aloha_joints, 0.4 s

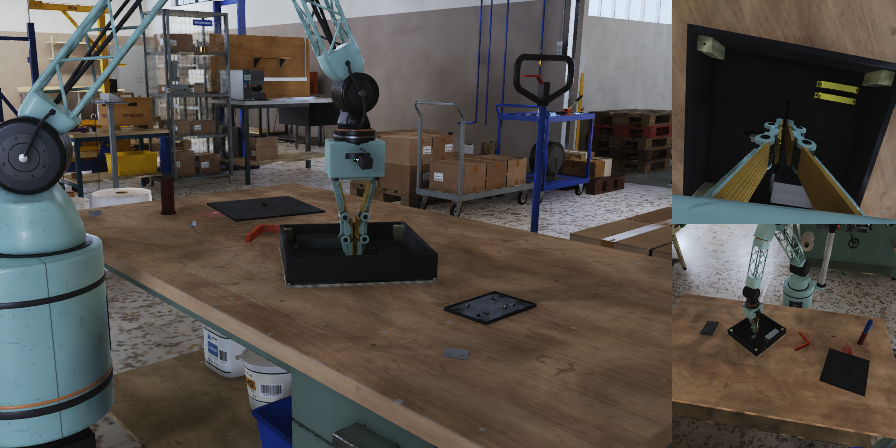R joints 24 34 121 0 25 97, 617 -259 43, 0 0 -100, -86 50 0, 6. Torso joints 5. Base. Camera -323 -1336 419, 62 75 -22, 77 -64 0
[0.414, 0.590, 2.111, -0.005, 0.438, 1.693, 0.03, 0.005, 0.000, 0.000, 0.000]

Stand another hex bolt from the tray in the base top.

[0.414, 0.590, 2.111, -0.005, 0.438, 1.693, 0.12, 0.005, 0.000, 0.000, 0.000]
